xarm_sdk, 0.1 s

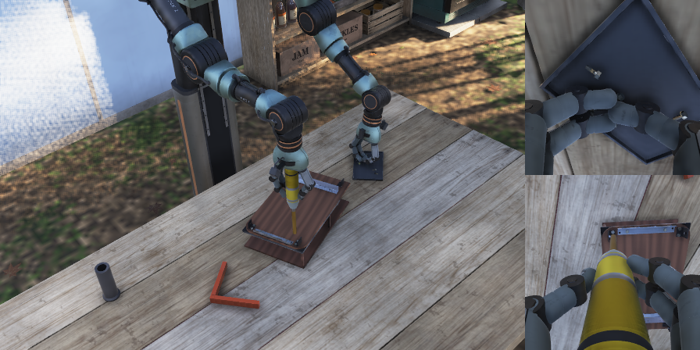R 630 -209 1022, -1 2 -100, -93 -36 0, 24, tips 0 -21 145, 12 21 146, -12 19 147. L 436 246 763, -4 -18 -98, 100 -4 -3, 0, tips 0 5 128, 12 -5 129, -12 -4 130. Base. Camera 1531 -920 2012, -64 44 -63, 62 78 -8
right.set_servo_cartesian([629.8, -208.9, 1022.3, 179.8, 1.0, -68.6])
right.set_gripper_position(160)
right.move_thumb(0.0, -20.9, 144.7)
right.move_index(11.5, 20.6, 146.2)
right.move_middle(-11.5, 19.3, 146.6)
left.set_servo_cartesian([436.2, 246.3, 763.0, -178.1, 10.2, 88.1])
left.set_gripper_position(0)
left.move_thumb(0.0, 5.4, 128.2)
left.move_index(11.5, -5.0, 129.0)
left.move_middle(-11.5, -4.2, 129.7)
base.move(0.0, 0.0, 0.0)

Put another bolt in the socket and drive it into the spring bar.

right.set_servo_cartesian([629.9, -208.8, 1023.3, 179.8, 1.0, -68.7])
right.set_gripper_position(58)
right.move_thumb(0.0, 4.8, 132.5)
right.move_index(11.5, 0.1, 138.2)
right.move_middle(-11.5, -1.0, 137.5)
left.set_servo_cartesian([435.9, 246.4, 762.5, -178.1, 10.2, 88.1])
left.set_gripper_position(1)
left.move_thumb(0.0, 3.9, 127.2)
left.move_index(11.5, -3.5, 128.5)
left.move_middle(-11.5, -3.5, 129.4)
base.move(-0.1, 0.1, 0.0)
